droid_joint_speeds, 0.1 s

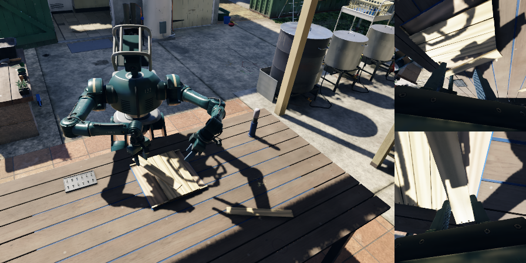R joints 92 19 -86 95 95 -90 40, 434 -11 88, -3 8 -100, 60 -80 -8, 39. L joints 94 37 -73 61 115 -104 103, 543 203 196, -17 -47 -87, 94 -34 0, 54. Torso joints 246. Base. Camera 1509 -37 1104, -76 22 -61, 23 97 6

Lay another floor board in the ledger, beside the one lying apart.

[-0.41, 0.01, -0.26, 0.12, -0.39, 0.49, 0.91, 0.73, -0.25, 0.13, -0.09, 0.22, -0.04, 0.28, -0.08, 0.51, 0.148, 0.000, 0.000, 0.00]
